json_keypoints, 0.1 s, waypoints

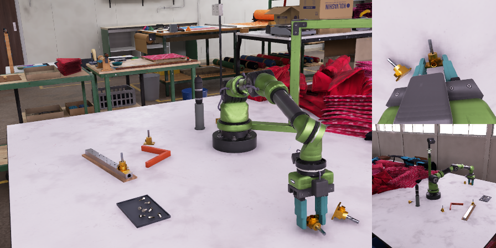R 526 333 21, 6 5 -100, 63 -78 0, 42. Camera 1451 399 540, -89 -36 -29, -37 93 -4
{"arm": {"points": [519.0, 326.7, 141.0, 506.9, 357.3, 21.5, 546.1, 308.7, 21.4]}}

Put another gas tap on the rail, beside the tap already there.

{"arm": {"points": [520.4, 312.6, 162.8, 511.6, 339.4, 43.2, 544.5, 298.6, 43.1]}}
